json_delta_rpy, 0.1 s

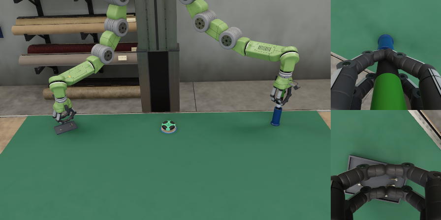R 400 -504 35, -16 -11 -98, -72 70 3, 0, tips 18 -6 128, 18 6 128, -18 7 129, -18 -7 129. L 426 641 140, 0 0 -100, 49 -87 0, 0, tips 20 4 143, 18 -6 145, -18 -3 144, -18 7 145. Base. Camera 1722 97 963, -83 -3 -55, -1 100 -3

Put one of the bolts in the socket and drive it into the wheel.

{"right": {"position": {"x": 5.5, "y": 19.1, "z": 1.8}, "rotation": {"roll": 2.6, "pitch": 0.4, "yaw": 6.4}}, "left": {"position": {"x": 0.1, "y": -0.8, "z": 18.9}}}
